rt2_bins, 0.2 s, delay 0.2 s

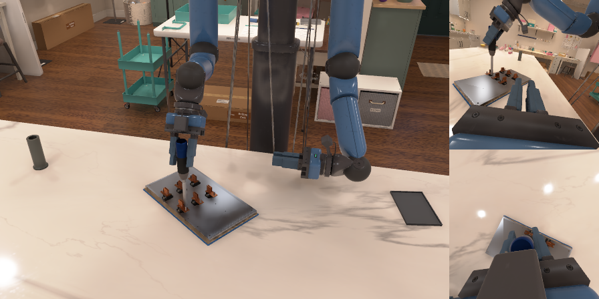R 545 -150 180, 52 1 -86, 0 -100 -2, 35. L 382 81 122, 1 -100 0, -100 -1 0, 14. Camera 1369 166 747, -83 -20 -52, -24 97 0

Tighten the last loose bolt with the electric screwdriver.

0 127 129 128 128 128 128 254 128 128 128 128 128 128 218
